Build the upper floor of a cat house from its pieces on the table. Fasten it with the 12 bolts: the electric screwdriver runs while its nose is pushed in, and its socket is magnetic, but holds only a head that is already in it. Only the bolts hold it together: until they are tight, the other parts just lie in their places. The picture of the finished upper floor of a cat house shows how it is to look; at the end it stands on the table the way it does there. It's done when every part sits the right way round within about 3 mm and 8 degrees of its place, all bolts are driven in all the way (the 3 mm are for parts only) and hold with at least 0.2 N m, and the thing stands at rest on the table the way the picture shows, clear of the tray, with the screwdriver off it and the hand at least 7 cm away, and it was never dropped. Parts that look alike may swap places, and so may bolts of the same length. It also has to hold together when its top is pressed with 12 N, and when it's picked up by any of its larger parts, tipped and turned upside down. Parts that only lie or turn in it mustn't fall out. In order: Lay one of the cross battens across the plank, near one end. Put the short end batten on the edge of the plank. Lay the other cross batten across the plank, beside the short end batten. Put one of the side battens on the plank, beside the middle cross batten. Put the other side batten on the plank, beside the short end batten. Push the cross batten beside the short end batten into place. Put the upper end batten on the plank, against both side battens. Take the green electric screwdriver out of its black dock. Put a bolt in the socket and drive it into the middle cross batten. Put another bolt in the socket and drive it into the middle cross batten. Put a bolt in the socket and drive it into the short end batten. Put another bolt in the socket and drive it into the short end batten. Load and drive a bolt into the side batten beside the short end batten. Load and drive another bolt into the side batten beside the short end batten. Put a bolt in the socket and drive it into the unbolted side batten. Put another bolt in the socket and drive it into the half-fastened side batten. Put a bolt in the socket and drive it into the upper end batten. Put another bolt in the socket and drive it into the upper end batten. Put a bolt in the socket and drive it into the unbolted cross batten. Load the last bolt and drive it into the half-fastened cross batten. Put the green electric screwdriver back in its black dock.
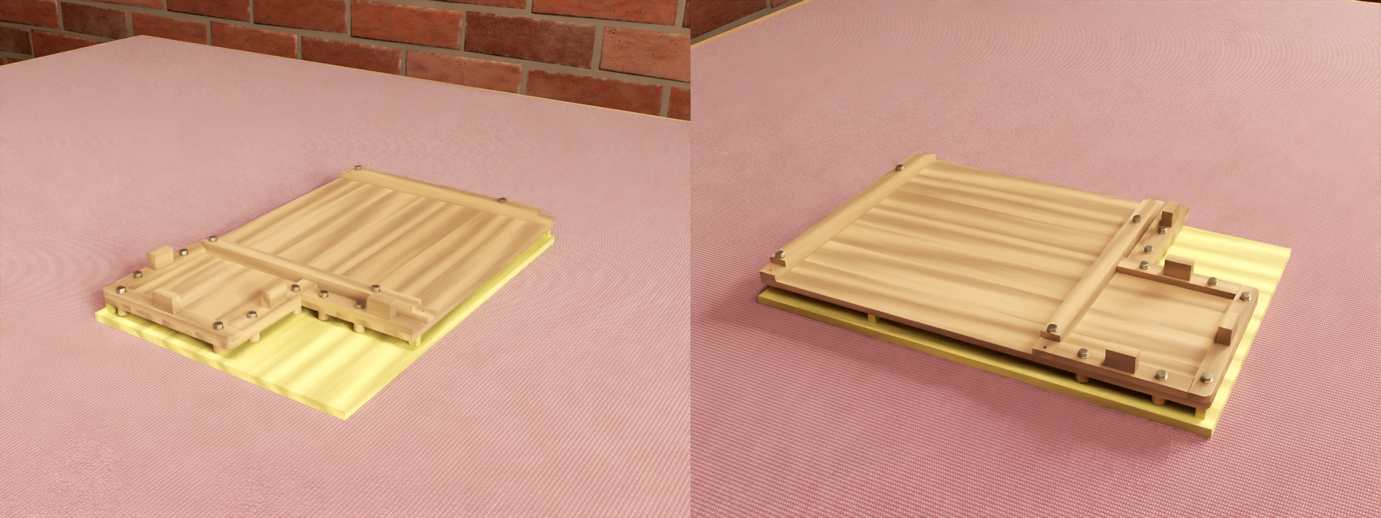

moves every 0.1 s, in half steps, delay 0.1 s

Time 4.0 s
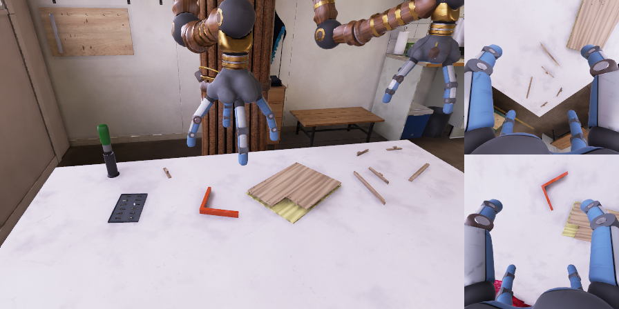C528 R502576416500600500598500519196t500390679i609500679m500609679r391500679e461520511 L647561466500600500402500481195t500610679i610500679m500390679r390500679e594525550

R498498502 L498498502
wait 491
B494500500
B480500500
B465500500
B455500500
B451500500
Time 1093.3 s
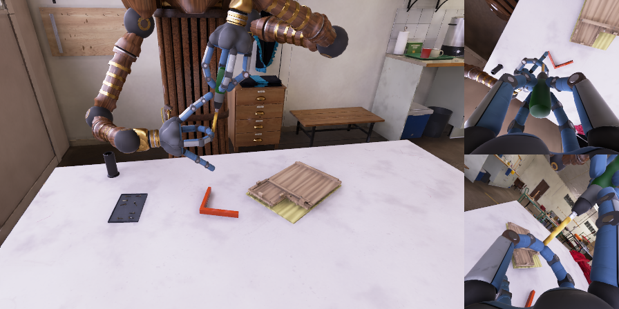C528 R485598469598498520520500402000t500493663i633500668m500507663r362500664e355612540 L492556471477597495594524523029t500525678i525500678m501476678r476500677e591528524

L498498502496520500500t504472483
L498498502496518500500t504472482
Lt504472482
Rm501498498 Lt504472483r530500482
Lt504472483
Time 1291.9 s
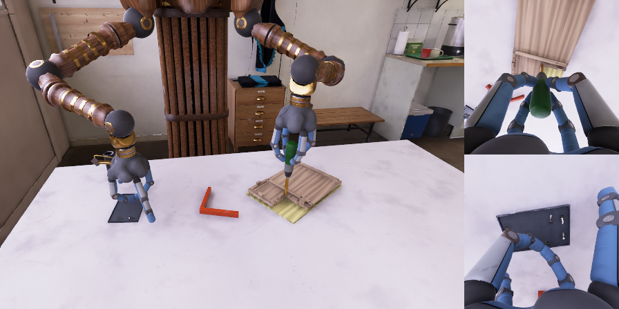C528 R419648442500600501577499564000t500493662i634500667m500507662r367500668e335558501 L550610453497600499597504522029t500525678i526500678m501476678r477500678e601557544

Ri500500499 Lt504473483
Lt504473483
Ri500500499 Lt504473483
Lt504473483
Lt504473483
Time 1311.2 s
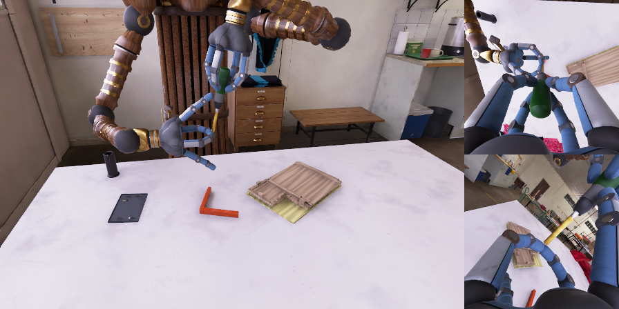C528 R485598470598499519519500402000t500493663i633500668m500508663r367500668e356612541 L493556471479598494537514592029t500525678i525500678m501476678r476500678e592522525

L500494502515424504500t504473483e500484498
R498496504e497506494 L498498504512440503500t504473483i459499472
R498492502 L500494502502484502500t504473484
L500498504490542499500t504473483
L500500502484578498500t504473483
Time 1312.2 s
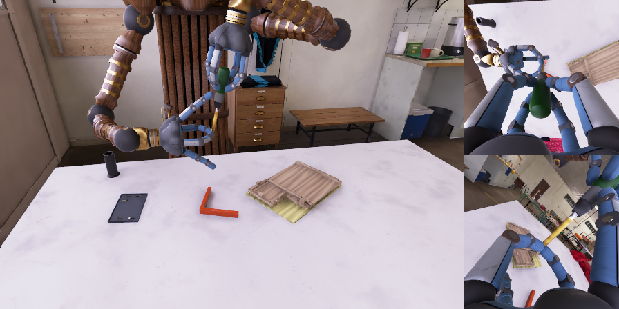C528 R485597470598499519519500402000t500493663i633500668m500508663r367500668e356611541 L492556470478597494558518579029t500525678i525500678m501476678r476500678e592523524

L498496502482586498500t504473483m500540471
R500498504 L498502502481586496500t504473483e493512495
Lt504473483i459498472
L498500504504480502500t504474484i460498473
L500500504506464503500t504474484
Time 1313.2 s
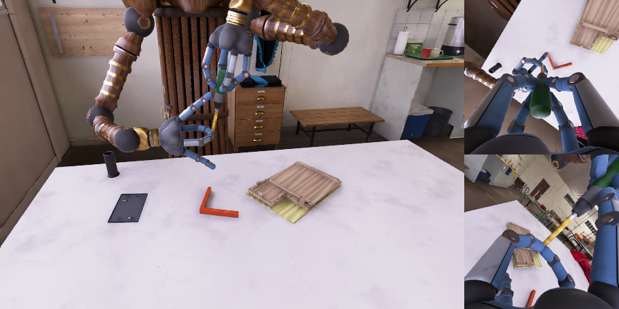C528 R485597470598499519519500402000t500493662i633500668m500508662r367500668e356612541 L492556471477597496595523522029t500525678i525500678m500476678r476500678e591526524

Lt504474483
Lt504474483
R500498502 Lt504473484
R498502502 Lt504474484
R498506504 Lt504474484
R498508504 Lt504474484
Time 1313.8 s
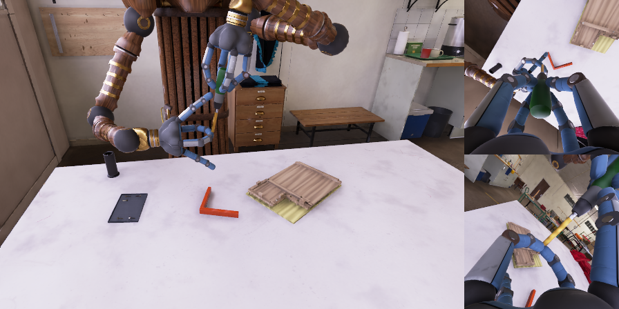C528 R484598470598499519519500402000t500493662i633500668m500508663r367500668e356612541 L492556471477597496595523522029t500525678i525500678m500476678r476500678e591526524

R498508502 Lt504474484
Lt504474483m500541470
Rm499497499 Lt504474484
Rm499497498 Lt504474484
L500496504498498500500t504474484m500540471
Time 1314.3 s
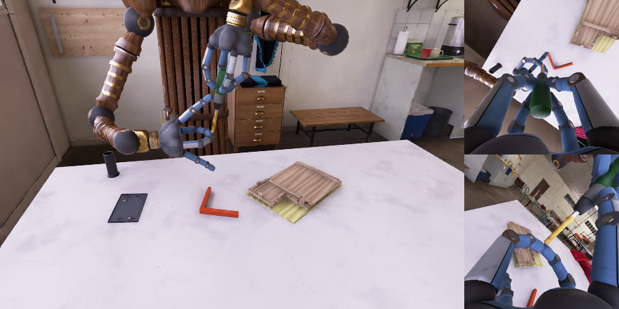C528 R484599470598499519519500402000t500493662i633500668m502508663r367500668e356613541 L492557471477597496595523522029t500525678i525500678m500476678r476500678e591527524

Lt504474484
Rm499498498 Lt504474484
Lt504474483m500541470
Lt504474483
Lt504474483
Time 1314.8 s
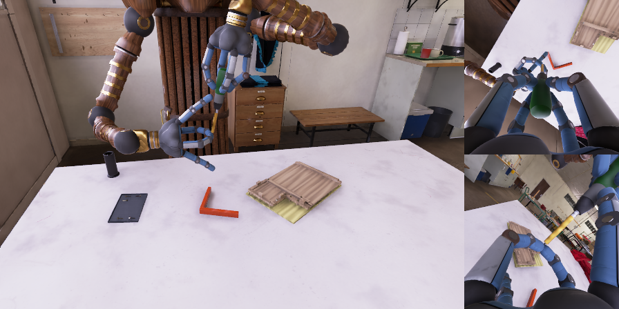C528 R484599470598499519519500402000t500493663i633500668m501508663r367500668e356612541 L492557471477597495595523523029t500525678i525500678m500476678r476500678e591527524

Lt504474483
Lt504474483i459498472
Lt504474483
Lt504474484m500540471
Lt504474484
Lt504474483
L500496502t504474483
Lt504474483
Lt504474483
Lt504474483
Lt504474484
Rm499497499 Lt504474484
Lt504474483
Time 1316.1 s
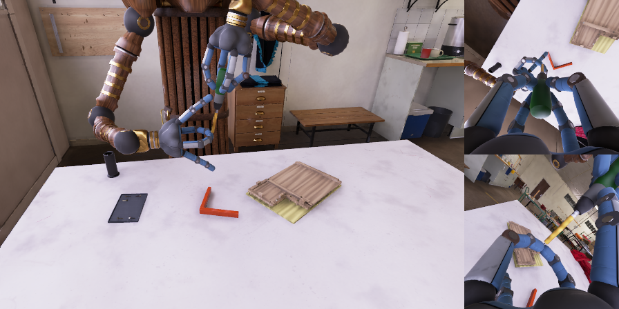C528 R484599470598499519519500402000t500493663i633500668m501508663r367500668e356612541 L492557471477597495595523523029t500525678i525500678m500476678r476500678e591527524

Lt504474483
Lt504474484
Lt504474484
Lt504474484
Lt504474484i459499472
Rm499498498 Lt504474484
Lt504474484
Lt504474484m501541470
Lt504474484
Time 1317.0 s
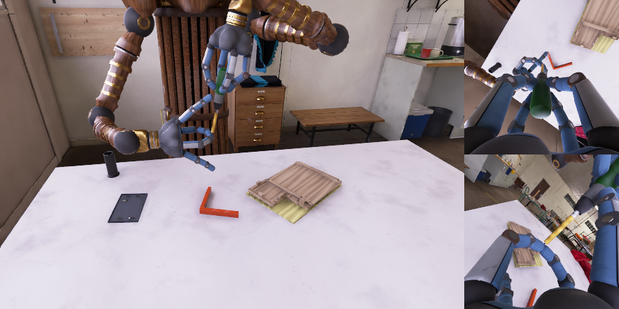C528 R484599470598499519519500402000t500492663i633500668m500508663r367500668e356612541 L492557471477597495595523523029t500525678i525500678m500476678r476500678e591527524

Rm500497498 Lt504474484
Lt504474484i460498473
Lt504474484
Lt504474484m500540471
Lt504474484i459498472
Lt504474484
Lt504474484m500541470
Lt504474484
Lt504474484m501540471
Lt504474484
Lt504474484
Rm501497498 Lt504474484i460499473
Lt504474484
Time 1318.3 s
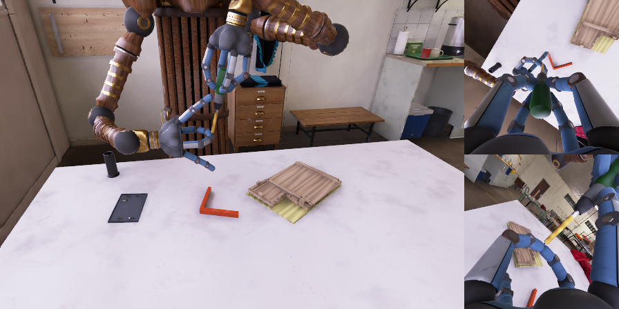C528 R484599470598499519519500402000t500492663i633500668m500508663r367500668e356612541 L492557471477597495595523523029t500525678i525500678m501476678r476500678e591527524

Lt504474484m500541470
Lt504474484
Lt504474484
Lt504474484i459498472
Lt504474484
Lt504474484
Lt504474484m500540471
Lt504474484
Lt504474484
Lt504474484
Lt504474484
Lt504474484
Lt504474484
Lt504474484
Lt504474484
Lt504474484
Lt504474484
Lt504474484
Lt504474484
Lt504474484
Lt504474484
Lt504474484
Lt504474484
Lt504474484
Lt504474484
Lt504474484
Lt504474484m501541470
Lt504474484
Lt504474484
Lt504474484i460499473m501540471
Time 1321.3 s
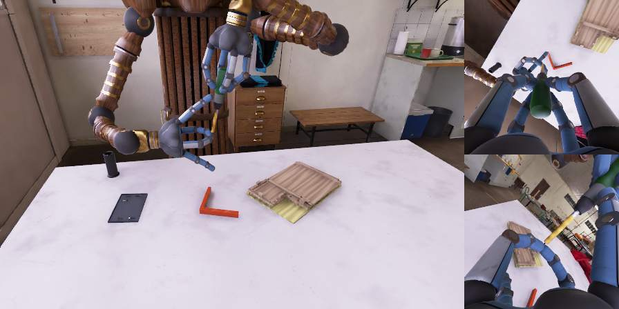C528 R484599470598499519519500402000t500492663i633500668m500508663r367500668e356612541 L492557471477597495595523523029t500525678i525500678m501476678r476500678e591527524

Lt504474484
Lt504474484
Lt504474484m500541470
Lt504474484i460498473
Lt504474484
Lt504474484i459498472
Lt504474484
Lt504474485m500540471
Lt504474485i460498473
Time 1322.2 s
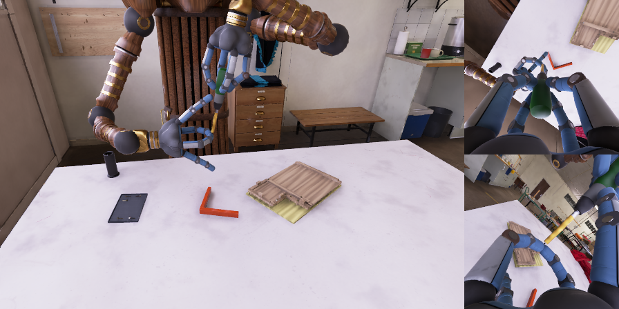C528 R484599470598499519519500402000t500492663i633500668m500508663r367500668e356612541 L492557471477597495595523523029t500525678i525500678m500476678r476500678e591527524

Lt504474484m501541470
Lt504474484i459498472
Lt504474484
Lt504474484
Lt504474484
Lt504474484
Lt504474484
Rm500497498 Lt504474484
Lt504474484m500541470
Lt504474484
Lt504474484
Lt504474484
Lt504474484
Lt504474484
Lt504474484
Lt504474484
Lt504474484
Lt504474484
Lt504474484
Rt500501500m500499499r497500498 Lt504474484
Rt500500499m500499500r499500500 Lt504474484
Rt500499500m500501500 Lt504474484
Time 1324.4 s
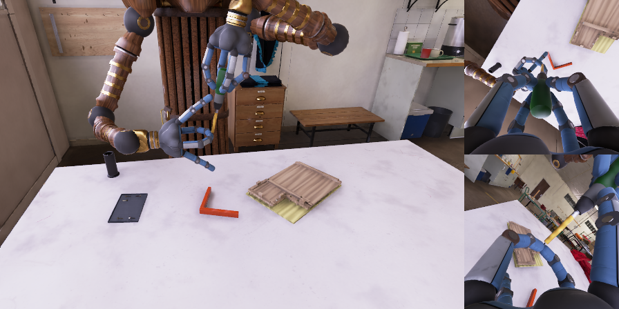C528 R484599470598499519519500402000t500493663i633500668m500508663r366500668e356612541 L492557471477597495595523523029t500525678i525500678m500476678r476500678e591527524

Rt500498500m500502500 Lt504474484
Rt500497500m500503500 Lt504474484
Rt500497500m500504500 Lt504474484
Lt504474484
Lt504474484
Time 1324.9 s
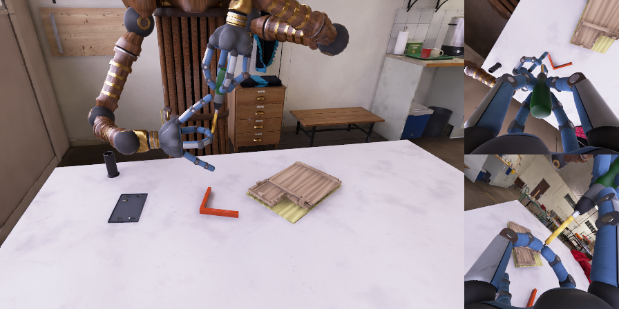C528 R484599470598499520520500402003t500489663i633500668m500511663r366500667e356612541 L492557471477597495595523523029t500525678i525500678m500476678r476500678e591527524

Lt504474484m501541470
R498500502i504500497r497500498 Lt504474484i459499472
R496500502t500499500i508500494r492500494 Lt504474484
R492498501i510500492r491500493 Lt504474484
R484496498i508500493r493500494 Lt504474484i459498472
R475496495i505500495r495500496 Lt504474484
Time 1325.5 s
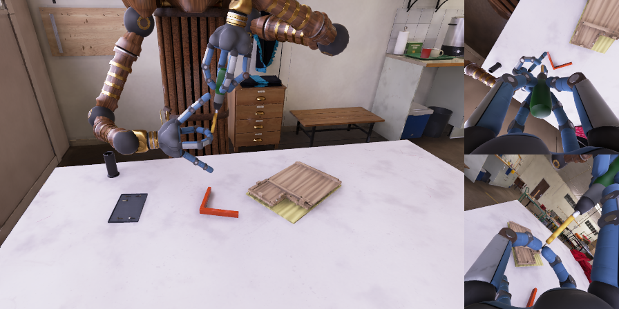C528 R483599470598499519519500402005t500488663i640500663m500512663r359500662e356613542 L492557471477597495595523523029t500525678i525501678m501476678r476500678e591527524

R463498494500500504500i503500497r497500497 L502498504t504474484m500541470
R447502492499498510500i502500498e463478490 L504500504500500498500t504474484
R434512487498496522500r498500498 L512512501t504474484e504500504
R427522480500494538500 L520530498502500496500t504474484
R425530480501494550500i501500500e423410440 L534550494501500492500t504474484
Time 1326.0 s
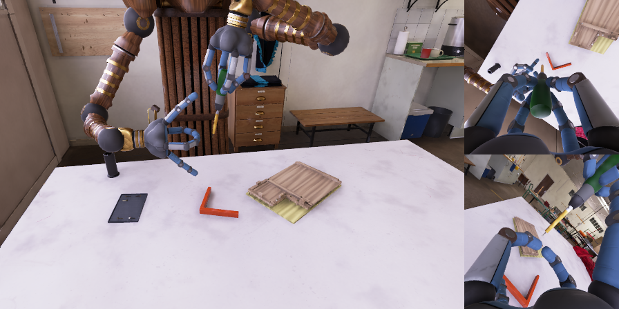C528 R471601467598508520520502402005t500488663i645500658m500513663r355500658e347608540 L493558471478597495595522522029t500525678i525500678m501476678r476500678e592527525

R430536481498494559500 L544566493501500490500t504474484
R430542483497496565500 L548574495501500490500t504474484
R428542482497498567500e444382428 L550574495501500488500t504474484i458498471
R423540480493502569500 L550572495503500488500t504474484
R423540480491504569500 L546576495503500488500t504474484i459498472e507522513
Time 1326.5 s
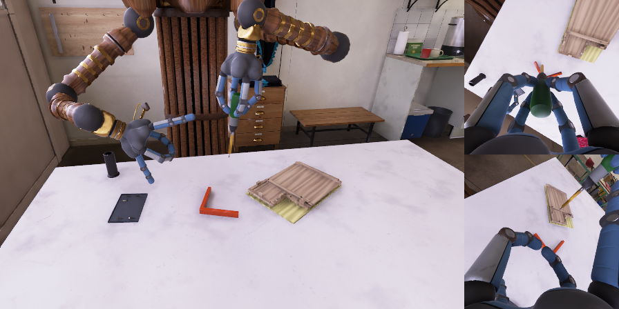C528 R450614461578558524520513403005t500488663i646500657m500513663r354500658e328580524 L505577468487599497597513523029t500525678i525500678m501476678r476500678e596534530

R424542482489506570500 L546574497501500488500t504474484
R424544484485510570500 L546564497501500490500t504474484
R426544484483510564500e506414447 L540550498501500494500t504474484i459498471
R428546484482510558500 L530536499t504474484
R432552485483508548500 L522524498500500498500t504474484
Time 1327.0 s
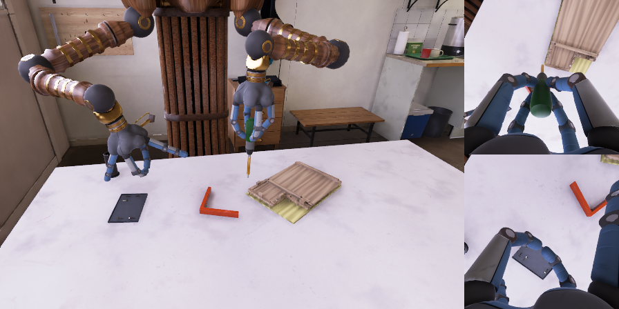C528 R426628454528596510504509401005t500488663i646500658m500513663r354500658e323552510 L518597466496600499597504523029t500525678i525500678m501476678r476500678e599541535

R436556489487506534500 L518518498t504474484
R439558490494504521500e504502498 L512512499t504474484i459498472
R444554486 L508504499t504474484
R454544487498500502500 L504500502t504474484
R469530495 Lt504474484
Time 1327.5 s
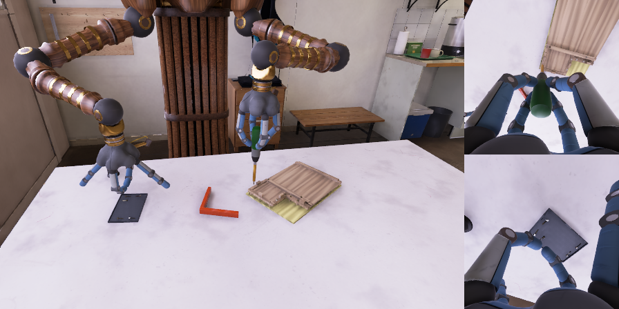C528 R407644449501600501497501400005t500488663i646500658m500513663r354500658e323548507 L522603465497600500597503522029t500525678i525500678m501476678r476500678e600544537

R486516499 Lt504474484
Lt504474484
R500500502 L502496502t504474484
Lt504474484
Lt504474484
